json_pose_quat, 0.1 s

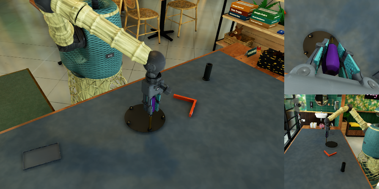R 803 -129 156, -2 1 -100, 5 -100 -1, 28. Camera 1401 -633 830, -63 48 -61, 58 81 3
{"arm": {"position": [0.803, -0.129, 0.156], "rotation": [0.007, -1.000, -0.024, 0.008], "gripper": 0.028}}

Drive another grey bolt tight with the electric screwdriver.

{"arm": {"position": [0.803, -0.128, 0.151], "rotation": [0.007, -1.000, -0.024, 0.009], "gripper": 0.000}}
